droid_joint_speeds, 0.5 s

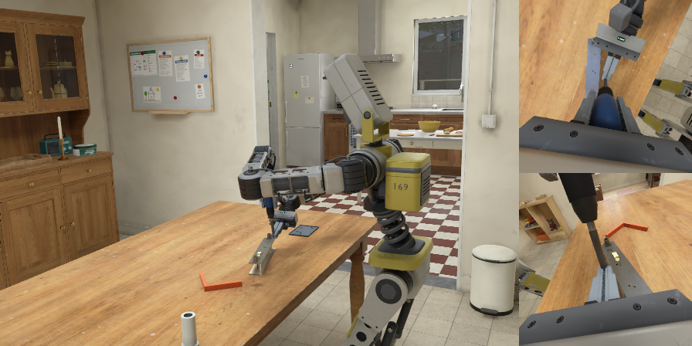R joints 61 39 -88 81 -36 46 -94, 450 -26 865, -7 90 -42, 100 8 0, 2. L joints 84 24 -77 96 -92 87 -9, 446 15 997, 3 -23 -97, -98 -17 1, 36. Torso joints 423. Base. Camera -454 1612 1481, 50 -85 -19, -87 -50 -4

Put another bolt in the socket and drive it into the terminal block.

[0.00, 0.00, 0.00, 0.00, 0.00, 0.00, 0.00, 1.00, 0.03, 0.01, 0.02, -0.01, 0.03, 0.03, -0.01, 0.76, 0.000, 0.000, 0.000, 0.000]
